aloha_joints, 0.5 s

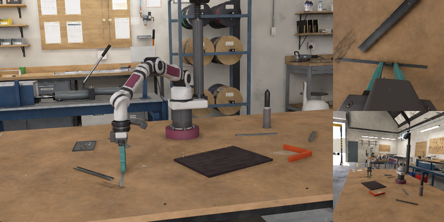R joints 36 69 51 -20 71 41, 444 -325 18, 0 0 -100, -99 11 0, 30. Camera 1698 -378 447, -97 17 -18, 18 98 -3
[0.628, 1.196, 0.883, -0.350, 1.244, 0.713, 0.37]

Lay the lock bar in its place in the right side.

[0.633, 1.206, 0.871, -0.351, 1.246, 0.709, 0.37]
